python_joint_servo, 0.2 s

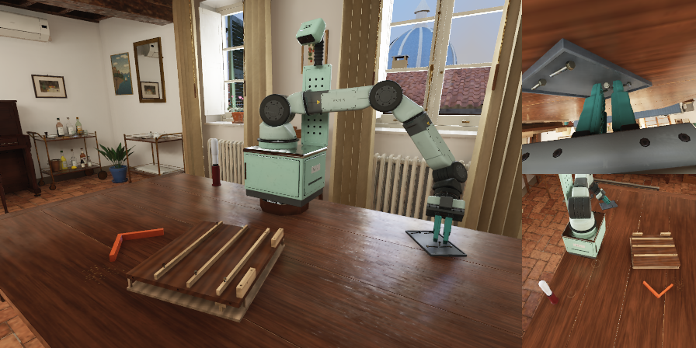R joints -105 78 -1 68 -52 60 140, 16 536 21, 72 2 -70, -3 100 0, 13. Camera 928 534 406, -80 -55 -24, -57 82 -1
arm.servo_j([-1.831, 1.353, -0.019, 1.189, -0.907, 1.056, 2.450])
arm.gripper.move(0.013)

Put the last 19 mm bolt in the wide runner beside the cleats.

arm.servo_j([-1.831, 1.355, -0.021, 1.191, -0.906, 1.052, 2.454])
arm.gripper.move(0.010)
